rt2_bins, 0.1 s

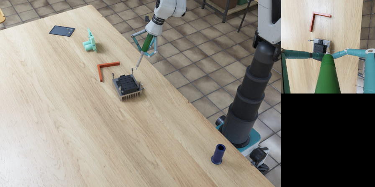R 431 -411 179, 34 -11 -93, -77 54 -34, 22, tips 0 -17 165, 14 10 165, -15 9 165. Base. Camera 1102 589 1141, -39 -58 -72, -84 54 1

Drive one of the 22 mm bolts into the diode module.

0 145 126 129 131 137 124 244 128 128 128 128 128 128 128 128 128 128 128 128
